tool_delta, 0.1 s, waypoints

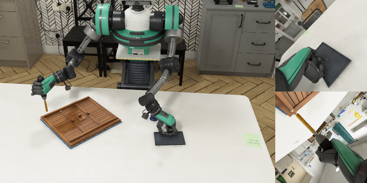R -557 836 1355, -100 3 1, -1 24 -97, 0, tips 37 65 102, 20 38 69, 5 35 70, -9 29 68, -21 28 68. L 148 1029 1214, 5 100 -2, -96 6 28, 2, tips 17 -34 106, 18 -60 108, 7 -43 74, -10 -40 66, -22 -39 60. Base. Camera 1027, 0 53 85, 100 0 0

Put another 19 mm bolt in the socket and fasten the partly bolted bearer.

R501500499500501499500t497507496i500507485m499508483r498512479l498513478 L499500502499499501498t500496501i500505500m500500501r500500500l500500500 B500500500
